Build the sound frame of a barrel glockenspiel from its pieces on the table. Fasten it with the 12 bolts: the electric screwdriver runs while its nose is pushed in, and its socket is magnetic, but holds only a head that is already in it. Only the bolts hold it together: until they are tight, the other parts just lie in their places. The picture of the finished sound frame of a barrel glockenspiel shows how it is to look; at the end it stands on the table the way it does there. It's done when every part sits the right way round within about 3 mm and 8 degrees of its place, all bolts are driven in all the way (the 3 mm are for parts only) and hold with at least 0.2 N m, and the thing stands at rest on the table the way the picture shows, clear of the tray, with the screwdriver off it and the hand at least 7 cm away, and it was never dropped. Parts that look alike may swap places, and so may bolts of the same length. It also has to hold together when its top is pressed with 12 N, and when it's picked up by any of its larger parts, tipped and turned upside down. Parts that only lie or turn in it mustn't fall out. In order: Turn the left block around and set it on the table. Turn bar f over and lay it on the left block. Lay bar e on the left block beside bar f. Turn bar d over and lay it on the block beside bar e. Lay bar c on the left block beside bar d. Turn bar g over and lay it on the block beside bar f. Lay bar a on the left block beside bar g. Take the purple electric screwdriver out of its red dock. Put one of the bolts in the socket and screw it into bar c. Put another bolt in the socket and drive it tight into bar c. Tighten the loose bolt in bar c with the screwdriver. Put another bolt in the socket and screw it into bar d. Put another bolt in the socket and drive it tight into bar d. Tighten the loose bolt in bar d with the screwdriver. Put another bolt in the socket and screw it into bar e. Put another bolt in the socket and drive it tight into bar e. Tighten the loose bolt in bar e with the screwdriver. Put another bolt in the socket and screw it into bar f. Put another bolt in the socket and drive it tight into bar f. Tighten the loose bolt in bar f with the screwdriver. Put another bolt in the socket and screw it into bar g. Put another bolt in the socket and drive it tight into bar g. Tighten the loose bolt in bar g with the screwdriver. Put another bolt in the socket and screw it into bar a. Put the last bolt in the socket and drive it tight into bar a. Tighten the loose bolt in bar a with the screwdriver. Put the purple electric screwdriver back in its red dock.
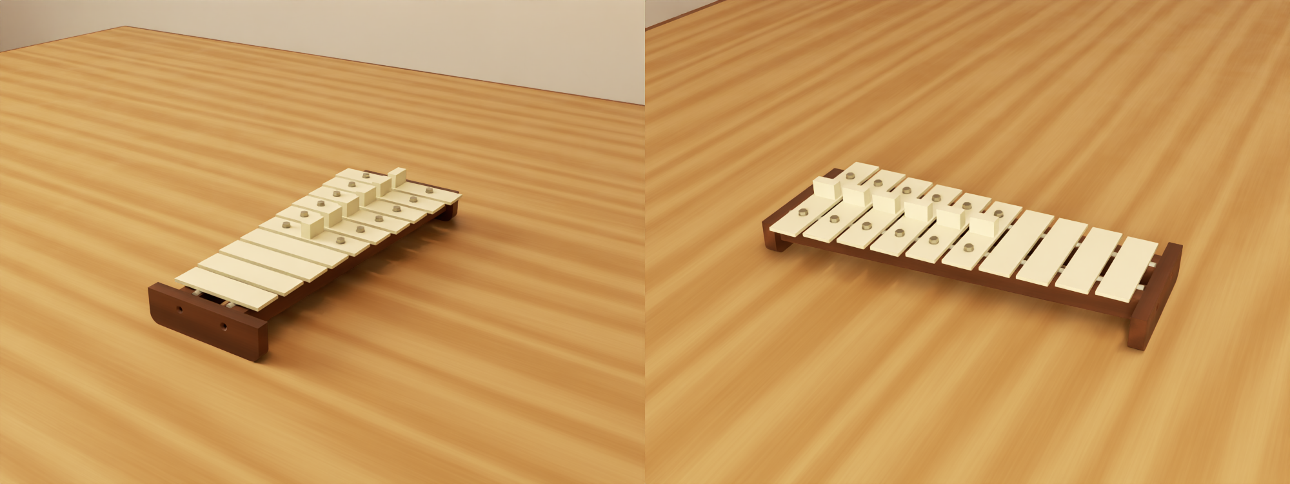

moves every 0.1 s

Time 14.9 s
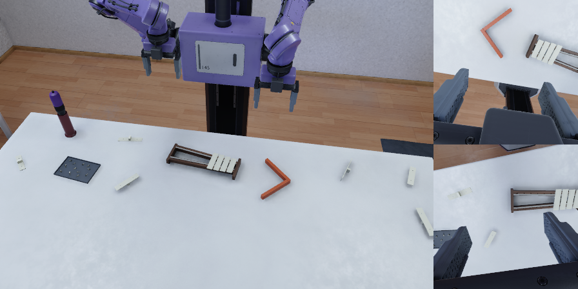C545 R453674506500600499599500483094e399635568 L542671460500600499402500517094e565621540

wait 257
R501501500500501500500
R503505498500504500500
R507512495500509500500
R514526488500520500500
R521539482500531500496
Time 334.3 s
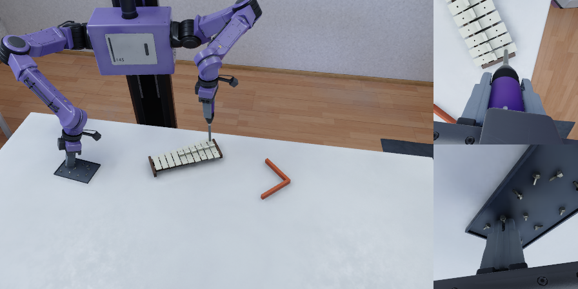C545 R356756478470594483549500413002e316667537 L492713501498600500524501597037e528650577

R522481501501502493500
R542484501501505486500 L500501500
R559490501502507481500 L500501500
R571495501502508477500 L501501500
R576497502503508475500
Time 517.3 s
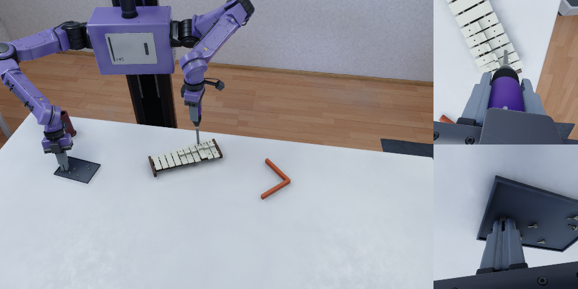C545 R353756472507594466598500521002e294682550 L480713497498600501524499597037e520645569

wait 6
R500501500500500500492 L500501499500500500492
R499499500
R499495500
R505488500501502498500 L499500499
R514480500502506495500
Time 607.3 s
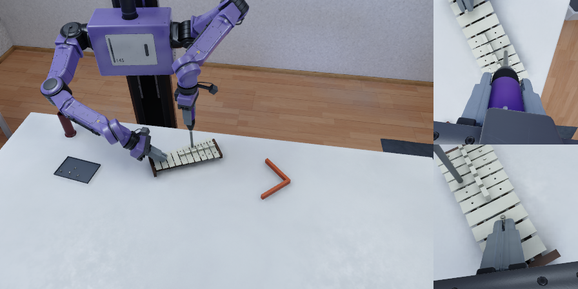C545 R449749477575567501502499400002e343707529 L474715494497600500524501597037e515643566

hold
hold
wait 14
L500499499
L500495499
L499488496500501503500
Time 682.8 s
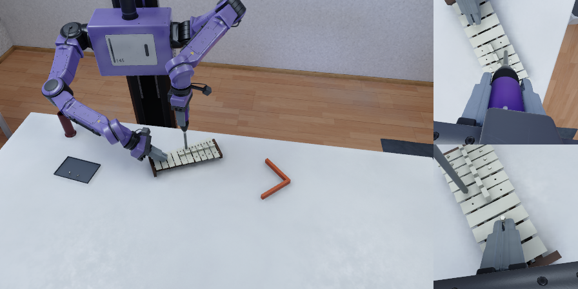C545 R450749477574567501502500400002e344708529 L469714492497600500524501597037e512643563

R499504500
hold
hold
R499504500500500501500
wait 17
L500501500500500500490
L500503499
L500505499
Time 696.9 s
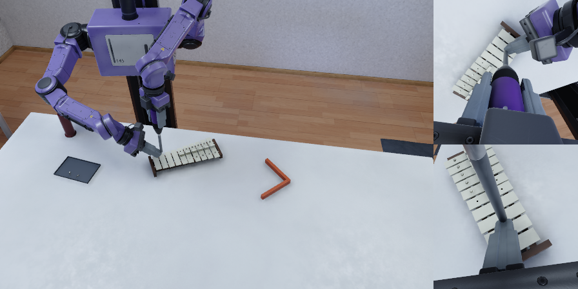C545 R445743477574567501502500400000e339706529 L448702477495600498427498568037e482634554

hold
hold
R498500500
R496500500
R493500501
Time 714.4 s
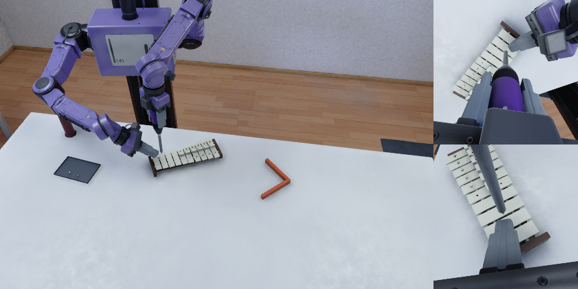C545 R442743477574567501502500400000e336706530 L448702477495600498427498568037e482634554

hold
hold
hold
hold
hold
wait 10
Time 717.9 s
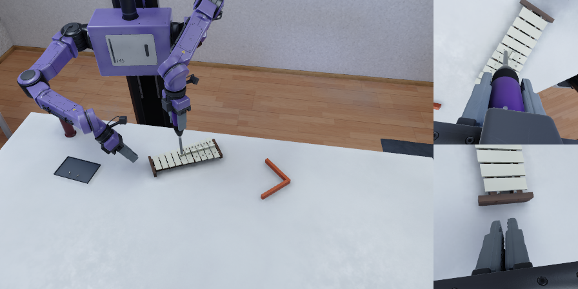C545 R419745473559580488537460416008e323700532 L468706478497600498439500579037e492635556

R425506489463465526500 L523514505500505499500
R424505489465464528500 L511512504
R422504488468463530500 L505509503
R423504489470462531500
R424504490472462533500 L500502501
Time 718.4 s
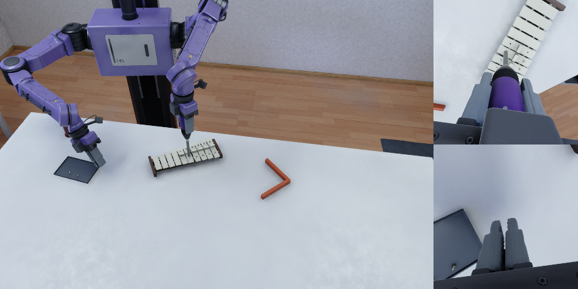C545 R388747468535589471586457472008e308690538 L472711479498600498441500581037e496637557

R425504490475462534500e473484521 L500500501
R427504489478464535500 L501500501
R438507490483469530500
R453511491488477524500
R471515494493486515500
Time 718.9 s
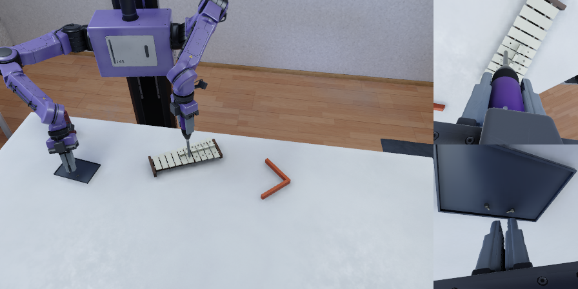C545 R362750463514589457597495522008e298684546 L472711479498600498441500581037e496638558

R485515497
R494510499
R498506500
L500499501
hold
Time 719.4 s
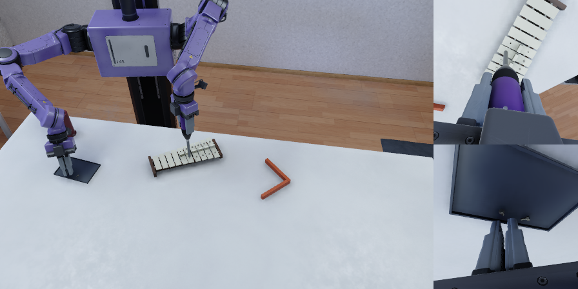C545 R360753463512589456597500525008e297685547 L472711479498600498441500581037e496638558

hold
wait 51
L500498500499500500506
R500501501 L500499501
R500502501 L501499502
R500503501500501500500 L501500503
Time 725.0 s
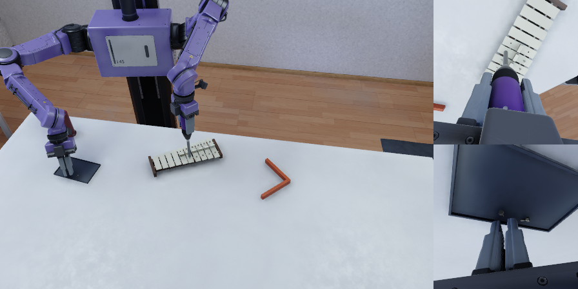C545 R360754463512589456597500525008e298685547 L473711479498600498441501581037e497637558

R500504500 L501500503
R500505500 L501500502
R500505500 L501501501
R500505500
L500501500
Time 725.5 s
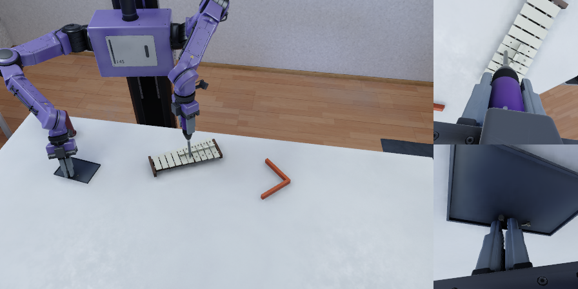C545 R360756463511589456597500524008e298686546 L473712479498600498441501581037e497637558

R499503501 L501500500
L502500501
L501500502
R499502501500500500497 L499500504
L496500502
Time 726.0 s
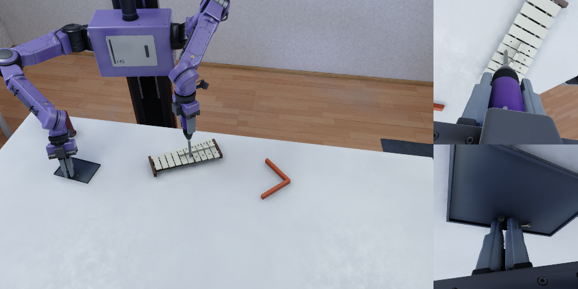C545 R360756463511589455597500524008e298686546 L473712480498600497441501581037e498637559

L495500499
R499502500500501500506 L497500496500500501500
L501500495
R500502500501500500506 L503500497
R500502500501500500506 L504500500
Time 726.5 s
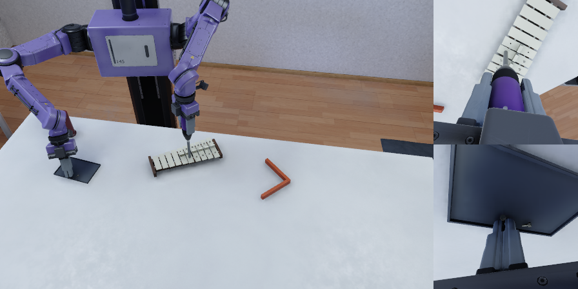C545 R360756463511589455597500524002e298686546 L473712479497600497441500581037e497638558

R500502500501500500506 L502500502
L500500503
R500502500500500500500 L498500502
L498500500
L499499498
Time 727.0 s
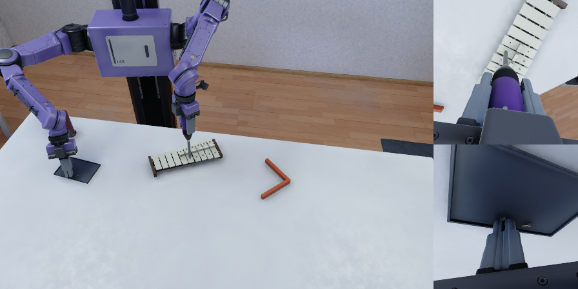C545 R360756463511589455597500524002e298686546 L473713480497600497441501581037e498637559

hold
L500500499
hold
hold
hold
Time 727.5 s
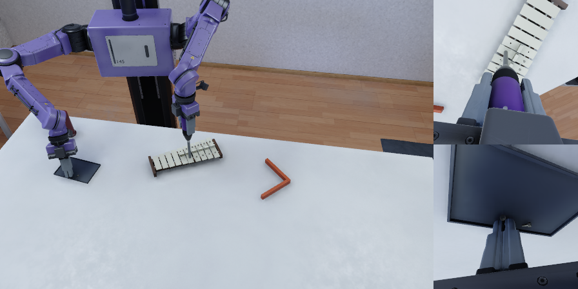C545 R360756463511589455597500524002e298686546 L473713479497600497441501581037e498638558

hold
hold
hold
hold
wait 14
R500500500500500500492 L500499500500500500492
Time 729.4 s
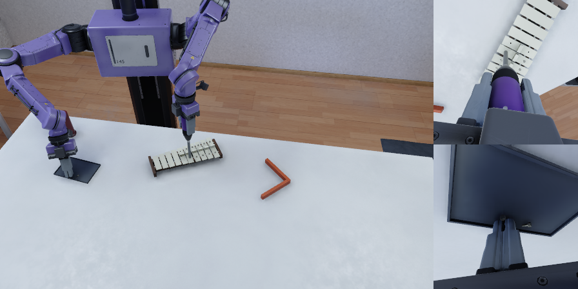C545 R360756463511589455597500524002e298686546 L473713479497600497441501581037e498638558

R500496500
R502490500501501499500
R509483502502505495500 L500500500
R522481505505510490500
R542485508510519481500 L501500501
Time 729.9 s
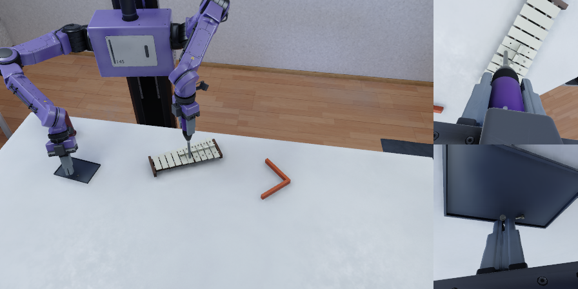C545 R362752463513589457598495519002e298685546 L473713479497600497441500581037e498638558

R558489509515526474500 L501500500
R569493511519531470500 L502500499
R573493512522533469500e526517480 L502500500
R576492512524534470500 L502500502e502500502
R577492512526534471500e532522480 L501500504
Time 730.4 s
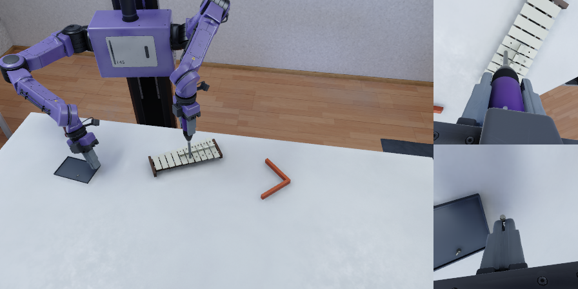C545 R389749468533590471587459472002e308689538 L474714480497600498441500581037e498639558

R577493512528534472500 L498499503e500495501
R576495512529533473500 L496499501
R575493511531533474500 L496499497
R574492511533532476500 L498499495
R574491510535531477500 L501499496
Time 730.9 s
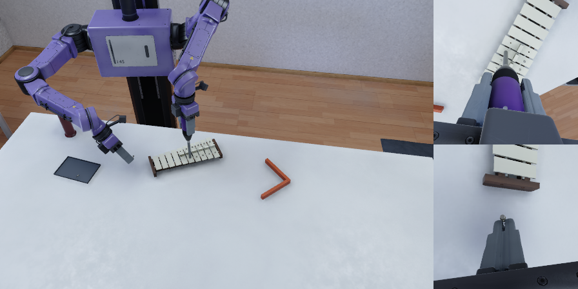C545 R421746473556582487543458420002e324697531 L473713479498600498441501581037e497638558

R573492510536529479500 L504499499
R569493509535526481500 L503499502
R558497508530521485500 L501499504
R539504505521514490500 L498499504
R521511503511508494500 L497499501
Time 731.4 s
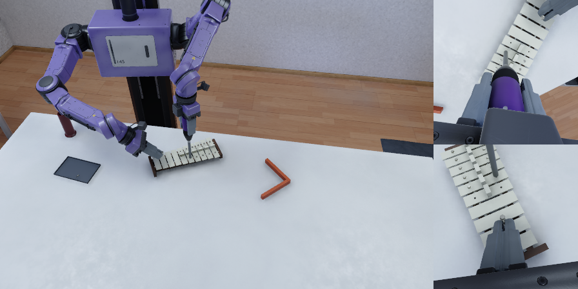C545 R447744477572569501505496400002e341705528 L474714480497600497441500581037e498638559

R508513502 L497499499
R502511501 L499499497
R500509501 L501500498
R500507500500500500500 L502500499
R500506500 L501500501
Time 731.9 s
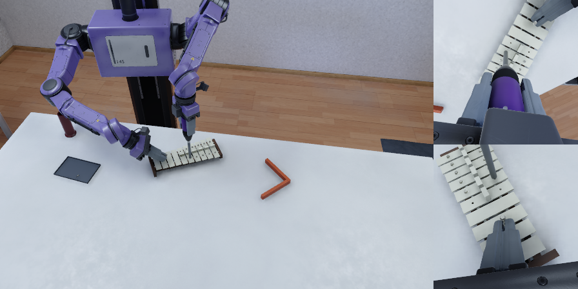C545 R449748477574567501502499400002e343708529 L473714479497600498441500581037e498638558

R500505500
R500504500
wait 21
L500500499500500500490
L500502499
L500505499
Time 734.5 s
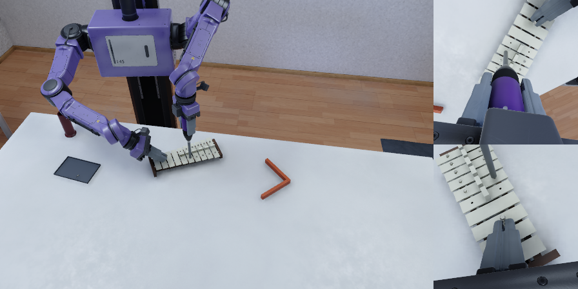C545 R449749477574567501502499400002e343708529 L473714480497600497441500581037e498638558

L500507500
L500508500
L500507500
hold
hold
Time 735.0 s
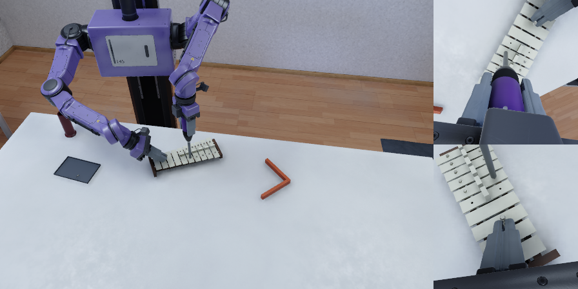C545 R449749477574567500502499400002e343708529 L473715480497600497441501581037e498638558

hold
L500506499
hold
hold
hold
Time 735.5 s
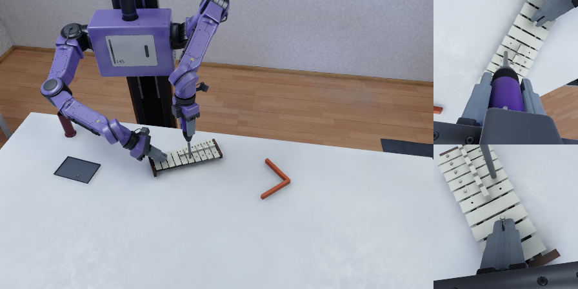C545 R449749477574567500502499400002e343708529 L473715480498600497441501581037e498638558

hold
hold
L500506500
hold
L500506500
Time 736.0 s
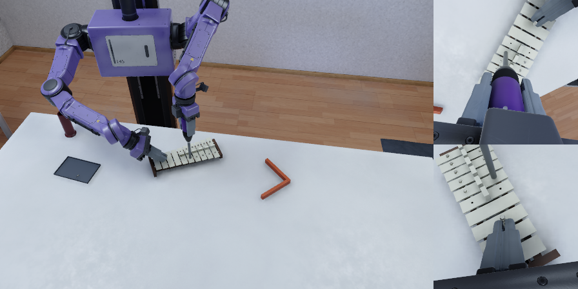C545 R449749477574567500502499400002e343708529 L473715480498600497441501581037e498638558

hold
hold
hold
hold
hold
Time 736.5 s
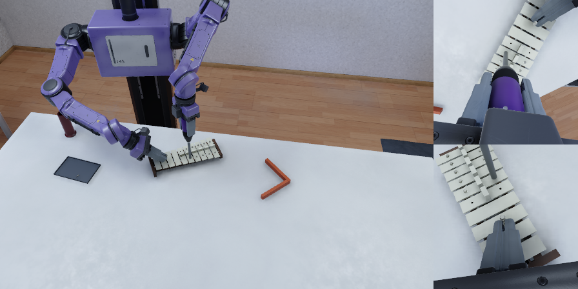C545 R449749477574567500502499400002e343708529 L473715480498600497441501581037e498638558

hold
hold
hold
hold
hold
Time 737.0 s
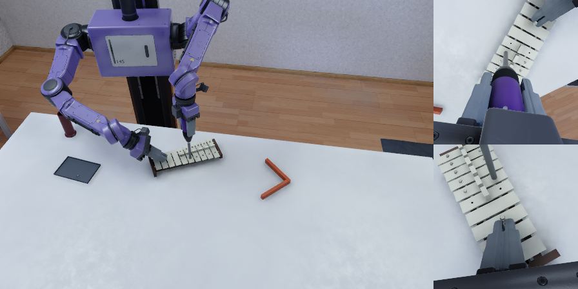C545 R449749477574567500502499400002e343708529 L473715480498600497441501581037e498638558

hold
hold
hold
hold
hold
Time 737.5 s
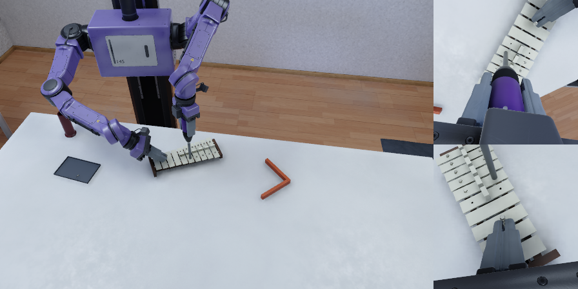C545 R449749477574567501502499400002e343708529 L473715480498600497441501580037e498638558

L500502500
L500501499
L501499499
L501499499
hold
